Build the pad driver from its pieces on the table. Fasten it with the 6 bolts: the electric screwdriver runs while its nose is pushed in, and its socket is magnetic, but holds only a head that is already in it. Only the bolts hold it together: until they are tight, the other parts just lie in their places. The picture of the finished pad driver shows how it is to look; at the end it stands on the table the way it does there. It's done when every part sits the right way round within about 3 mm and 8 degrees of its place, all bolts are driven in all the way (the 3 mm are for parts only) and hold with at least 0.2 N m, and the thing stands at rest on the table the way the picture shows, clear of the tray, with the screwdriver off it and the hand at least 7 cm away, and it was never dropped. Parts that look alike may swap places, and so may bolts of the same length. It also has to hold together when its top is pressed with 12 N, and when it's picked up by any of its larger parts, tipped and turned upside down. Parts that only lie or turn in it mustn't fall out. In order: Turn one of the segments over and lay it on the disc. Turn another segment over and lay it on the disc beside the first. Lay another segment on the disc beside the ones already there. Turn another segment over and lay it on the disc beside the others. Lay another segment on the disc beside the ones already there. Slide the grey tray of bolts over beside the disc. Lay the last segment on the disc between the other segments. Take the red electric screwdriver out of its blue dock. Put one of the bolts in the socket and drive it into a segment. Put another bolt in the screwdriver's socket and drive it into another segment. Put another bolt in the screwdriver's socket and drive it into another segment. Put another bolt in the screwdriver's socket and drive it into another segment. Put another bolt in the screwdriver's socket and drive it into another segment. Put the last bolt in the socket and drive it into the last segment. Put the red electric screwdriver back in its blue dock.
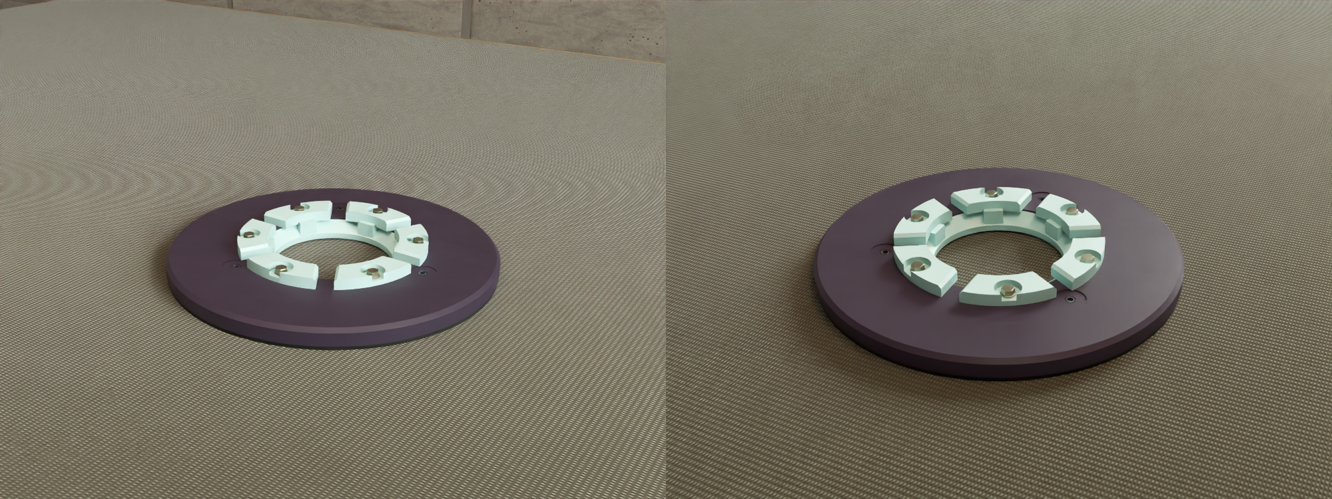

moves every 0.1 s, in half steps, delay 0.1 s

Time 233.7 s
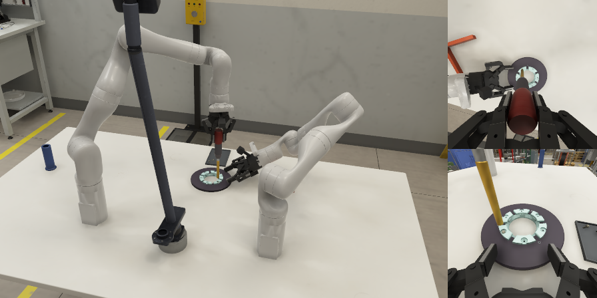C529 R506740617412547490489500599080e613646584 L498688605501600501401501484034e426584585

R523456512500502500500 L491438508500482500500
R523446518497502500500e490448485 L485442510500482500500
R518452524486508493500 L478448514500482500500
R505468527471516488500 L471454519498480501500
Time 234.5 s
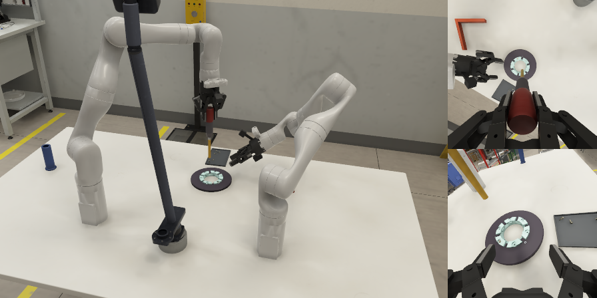C529 R510727626417554491508528596077e602627584 L487667612501600500409501458034e417579581

R488498539466526484460 L442474536500480500500
R484496540469526485466 L440478535500482500500
R484500537469526485500 L448480531500484500500
R484498537470526486500 L458482525500488500500
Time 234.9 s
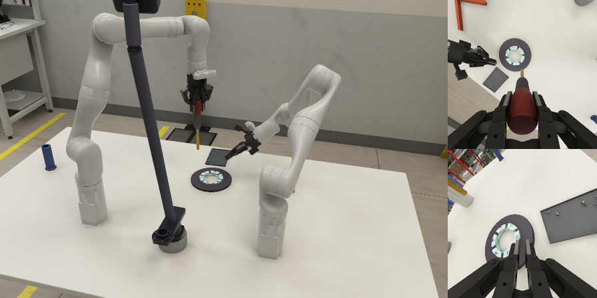C529 R507726635422562492529549582010e590621589 L475662619501600501416501446034e409576579

R488500536471528485500 L468490521500492503500
R486498536473528486500 L479494512500494500500
R484498534473528486500 L491496505
R487500534473528486500
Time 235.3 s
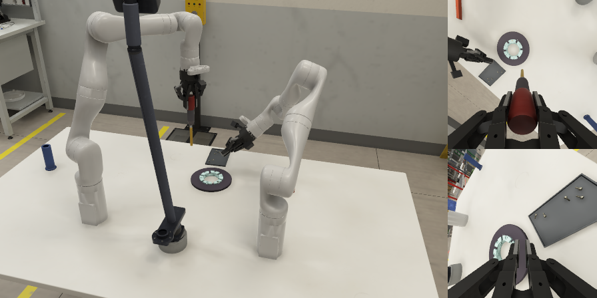C529 R504726643427568493552562559010e575617593 L469660623501600501419501441034e405575578

R487496534476526487500
R487498532476528487500
R489498533476528487500
R489498533476528487500 L500498500
